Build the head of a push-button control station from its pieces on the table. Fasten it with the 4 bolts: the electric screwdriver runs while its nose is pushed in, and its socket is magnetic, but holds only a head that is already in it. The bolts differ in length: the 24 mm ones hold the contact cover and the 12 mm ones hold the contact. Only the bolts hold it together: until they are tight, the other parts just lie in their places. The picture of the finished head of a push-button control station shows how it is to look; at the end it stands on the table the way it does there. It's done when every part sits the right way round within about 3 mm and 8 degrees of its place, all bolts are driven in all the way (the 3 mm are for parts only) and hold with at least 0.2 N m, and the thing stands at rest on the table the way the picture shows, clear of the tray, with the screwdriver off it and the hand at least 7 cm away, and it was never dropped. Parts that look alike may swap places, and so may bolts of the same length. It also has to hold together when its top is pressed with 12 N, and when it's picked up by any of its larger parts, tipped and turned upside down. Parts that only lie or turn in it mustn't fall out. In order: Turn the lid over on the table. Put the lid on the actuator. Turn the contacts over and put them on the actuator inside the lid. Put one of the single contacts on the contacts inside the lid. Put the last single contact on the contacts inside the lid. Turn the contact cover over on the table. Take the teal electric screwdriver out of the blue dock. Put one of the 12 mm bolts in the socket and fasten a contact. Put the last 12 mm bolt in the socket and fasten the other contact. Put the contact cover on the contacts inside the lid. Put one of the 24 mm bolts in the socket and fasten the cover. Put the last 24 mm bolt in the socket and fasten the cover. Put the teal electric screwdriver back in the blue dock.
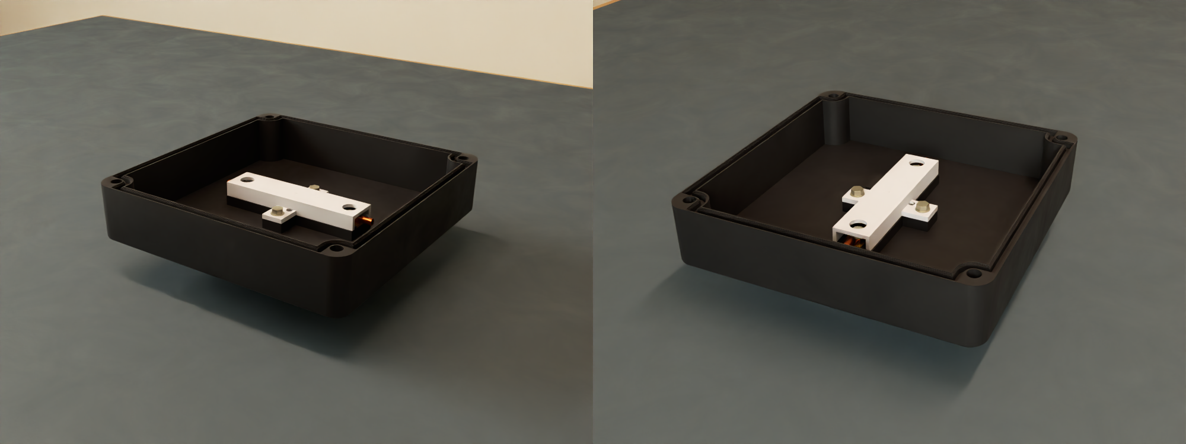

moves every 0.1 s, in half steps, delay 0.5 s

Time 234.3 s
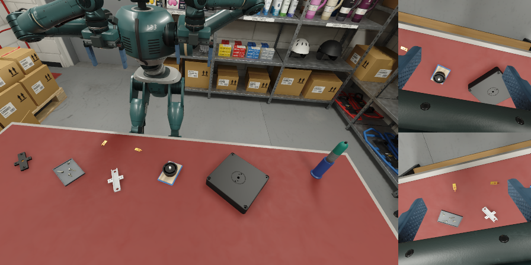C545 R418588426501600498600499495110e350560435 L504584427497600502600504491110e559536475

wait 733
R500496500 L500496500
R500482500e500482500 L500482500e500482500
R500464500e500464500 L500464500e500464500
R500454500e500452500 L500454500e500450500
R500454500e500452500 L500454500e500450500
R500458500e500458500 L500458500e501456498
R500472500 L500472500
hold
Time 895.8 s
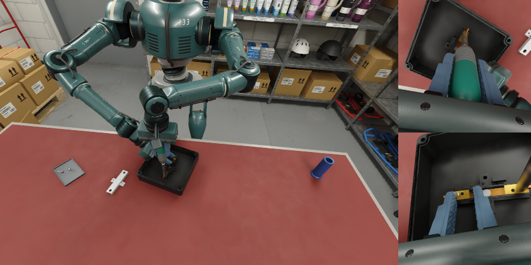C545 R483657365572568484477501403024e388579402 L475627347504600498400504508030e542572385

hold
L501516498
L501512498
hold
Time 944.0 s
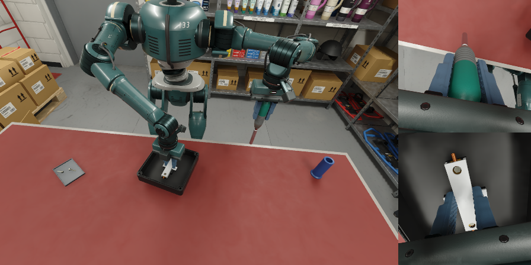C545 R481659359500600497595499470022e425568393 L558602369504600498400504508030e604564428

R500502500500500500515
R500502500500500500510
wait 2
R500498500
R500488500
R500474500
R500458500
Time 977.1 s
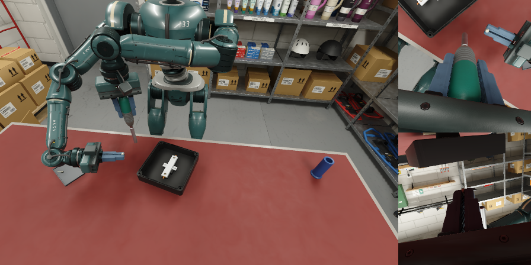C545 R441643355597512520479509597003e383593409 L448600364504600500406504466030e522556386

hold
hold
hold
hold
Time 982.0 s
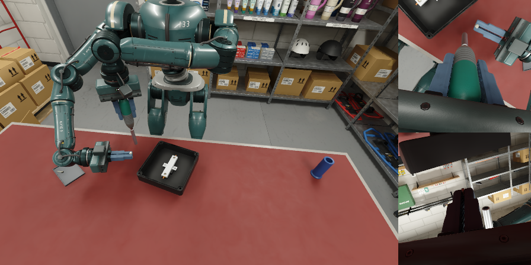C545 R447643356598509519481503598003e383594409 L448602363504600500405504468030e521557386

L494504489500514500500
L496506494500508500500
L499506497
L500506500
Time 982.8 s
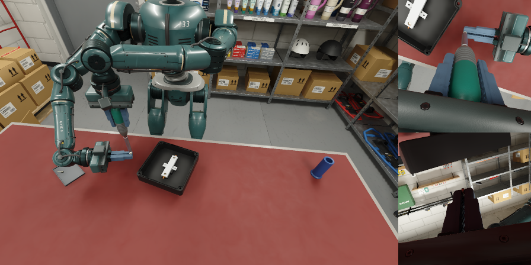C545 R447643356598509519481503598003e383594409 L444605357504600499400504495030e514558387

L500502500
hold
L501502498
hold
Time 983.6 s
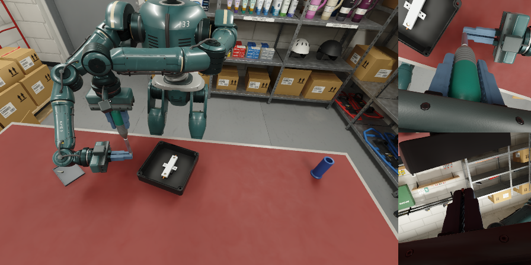C545 R447643356598509519481503598003e383594409 L443606357504600499400504495030e514559387

L501498498
L504500500502496501500
L502500501502490501500
L499502502500500500500
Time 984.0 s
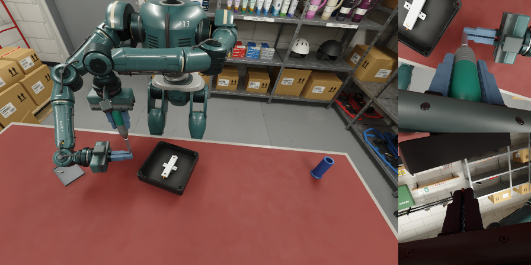C545 R447643356598509519480503598003e383594409 L444607357504600499400504495030e514559387

L497502501500516500500
hold
L500500500502500501500
L499500502500492500500
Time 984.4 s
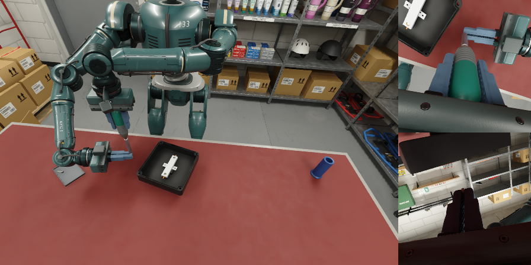C545 R447643356598509519481503598003e383594409 L444607357504600500400504492030e514559387

L499498502
hold
hold
hold
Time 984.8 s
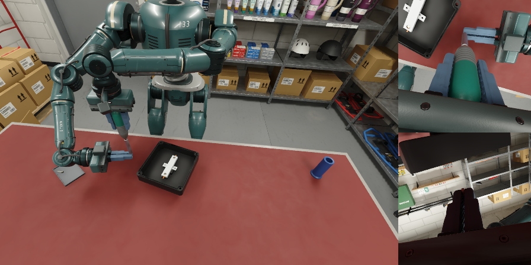C545 R447643356598509519481503598003e383594409 L444607357504600499400504498030e514559387

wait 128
R500500500500500500514
R500500500500500500506
R500500500500500500506
R498500499
hold
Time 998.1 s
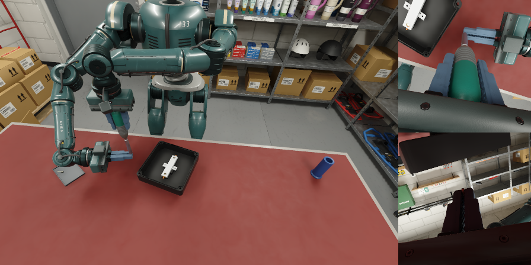C545 R447643356598509519481503598003e383594409 L443607357504600499400504495030e514559387

hold
R500500500500500500503
R496500500 L500492500
R489498500 L500480500
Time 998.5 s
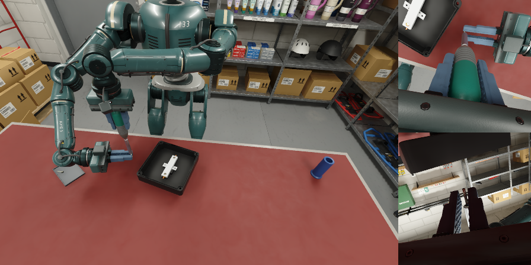C545 R447643356598509519481503598014e383594409 L443607357504600499400504495030e514559387

R476496496 L506470501
R459492493499500502503 L515466500500502500500
R449496493500500509500 L535482500500504500500
R441504494500500520500 L556510501500508500500
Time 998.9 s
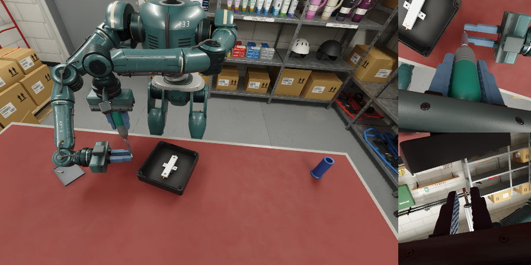C545 R447643356598509519481503598017e383594409 L443607357504600499400504495030e514559387

R436514496501502533500 L575530502500510500500
R432520497502504545500e458442506 L582532503500510500500
R427522497503506554500 L583530505500510500500
R423524497503506558497 L580528506502510501500
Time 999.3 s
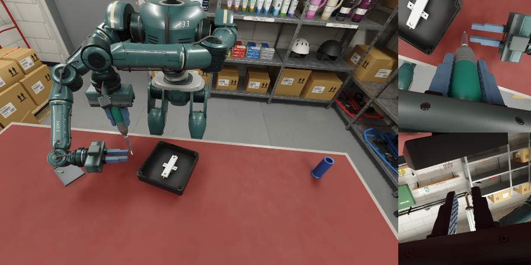C545 R440642355598510519481503598020e382593409 L446602357504600499400504496030e517556387

R421522496501506559507 L566526505502508501500
R419522495501508559500e476446511 L547528503500506500500
R420522494499510556500e477458514 L526528500
R419522495499510558500e478468516 L513528499e513512501
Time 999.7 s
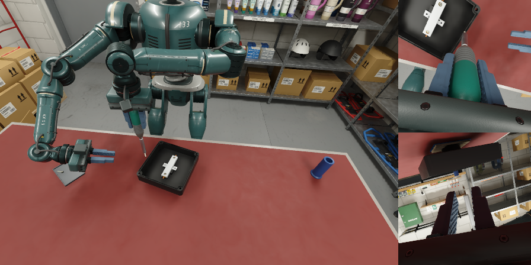C545 R427646354592535517483497598020e374583410 L461607358504600498400504503030e535561384

R421522496499510558500e482472516 L503528499
R418516493497512557500e486472511 L498520499
R415518496495512557500e488482512 L499516502
R415514496495512557500e488486512 Le500500500
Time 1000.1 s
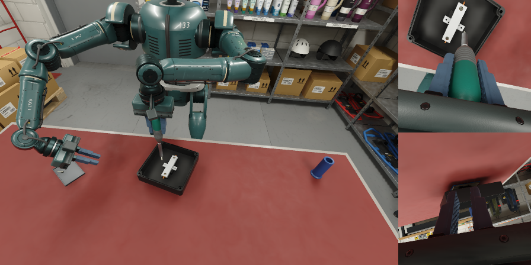C545 R410650353571569513491490599017e369572413 L473613359503600498400503508030e546564385

R423512497496512550500e492492508
R438514497495510541500
R461524499497506527500e503508499
R484524497497502512500
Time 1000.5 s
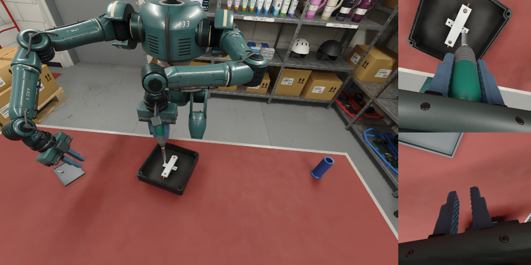C545 R393655352538592507503491600017e365567416 L474619359503600498400503508030e547568385

R493520501
R497506501499500502500
hold
hold
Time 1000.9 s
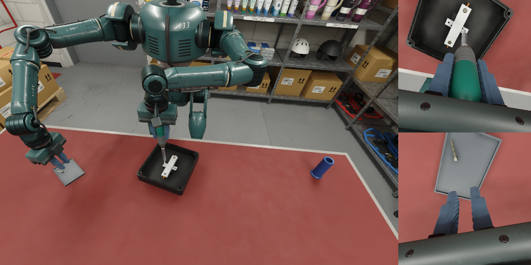C545 R378657351506600502513498599017e365566416 L474619359503600498400503508030e547567385

hold
hold
hold
L500500500
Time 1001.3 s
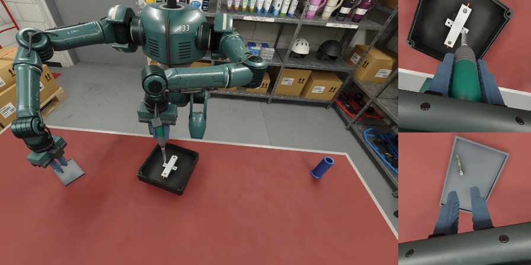C545 R376660351502600501513499599017e365567416 L474619359503600498400503508030e547567385

hold
hold
hold
hold
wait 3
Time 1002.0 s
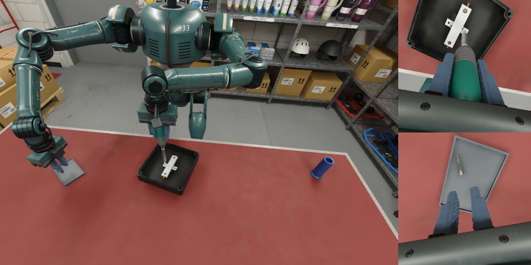C545 R376660351502600501513499599017e365567416 L474619359503600498400503508030e547568385

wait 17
L498500499500502500500
L498502499
L497506501
L499506502
L500502500
L502500496
hold
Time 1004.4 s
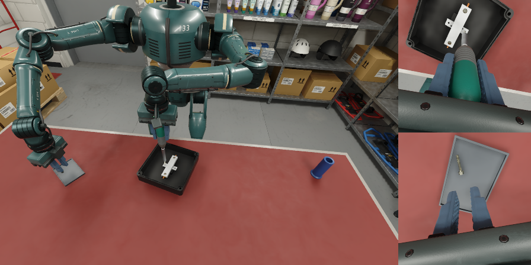C545 R376660351502600501513499599017e365567416 L474620359503600498400503509030e546568385

L503498499
L503498503
L502498505
L498498504499500497500
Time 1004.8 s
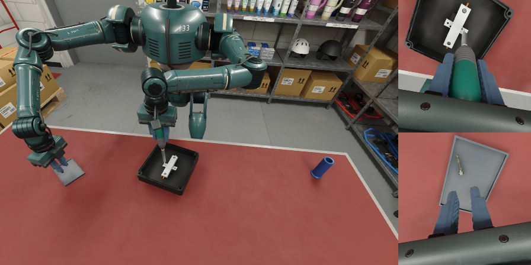C545 R376660351502600501513499599017e365567416 L474621359503600498400503509030e546568385

L495498502
hold
L496498498
L499498497
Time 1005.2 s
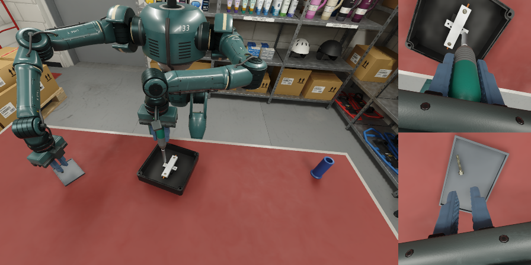C545 R376660351502600501513499599017e365567416 L474621359503600498400503509030e547568385

L502498496
hold
L503498499
L501500503
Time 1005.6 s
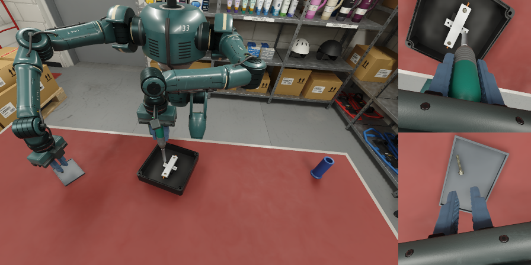C545 R376660351502600501513499599017e365567416 L473621359504600498401505509030e546568385

hold
L499504502
L497508501
L498512499502500501500
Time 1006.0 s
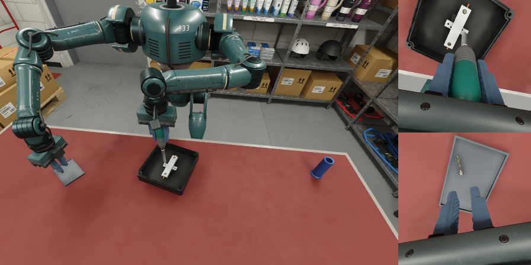C545 R376660351502600501513499599017e365567416 L474621358504600498401504509030e546568385

L500498500
hold
hold
hold
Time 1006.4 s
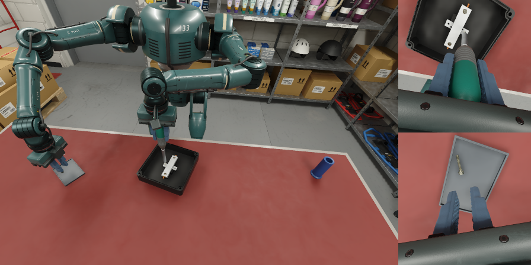C545 R376660351502600501513499599017e365567416 L474621359504600498401505509030e546568385

hold
hold
hold
hold
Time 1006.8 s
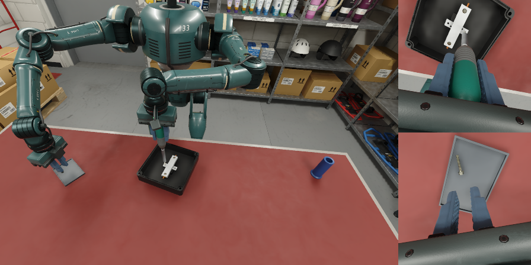C545 R376660351502600501513499599017e365568416 L474621359504600498400504509030e546568385

L498496499
hold
L500496500
hold
L502500501
L502502501
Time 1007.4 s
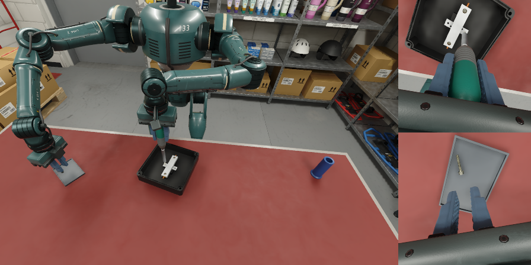C545 R376660351502600501513499599017e365567416 L474621359504600498400504509030e546568385

L504502502
L501500503
L498500504
L497500503
L496498498
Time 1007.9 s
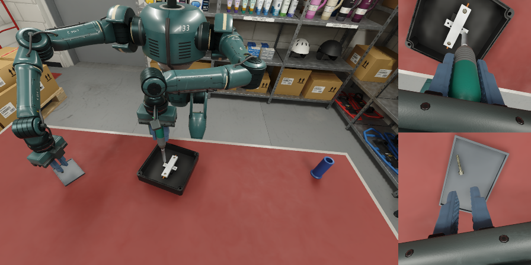C545 R376660351502600501513499599017e365567416 L474621359504600498400504509030e546568385

L498498495
hold
L502498496
L503498499
